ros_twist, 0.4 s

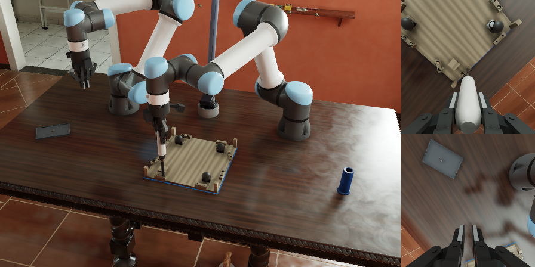R 338 -450 276, 0 0 -100, -87 50 0, 11. L 545 -50 213, 0 1 -100, 75 66 1, 29. Camera 1724 401 1075, -80 -20 -56, -25 97 1

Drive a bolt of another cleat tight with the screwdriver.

right_twist: {linear: {x: 0.000, y: 0.000, z: 0.000}, angular: {x: 0.00, y: 0.00, z: 0.00}}
right_gripper: {position: 0.011}
left_twist: {linear: {x: 0.000, y: 0.000, z: 0.000}, angular: {x: 0.00, y: 0.00, z: 0.00}}
left_gripper: {position: 0.020}
